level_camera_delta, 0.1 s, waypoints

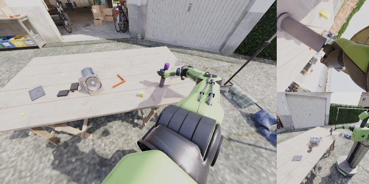R 184 487 650, -56 17 81, -81 11 -58, 0, tips 19 61 119, 15 66 125, 6 42 74, -9 34 64. Base. Head -48 50. Camera 622, 0 77 64, 100 0 0

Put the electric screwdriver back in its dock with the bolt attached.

R500501500500499499500t501518489i506468485m500500499r500503497 B500500500 E504502
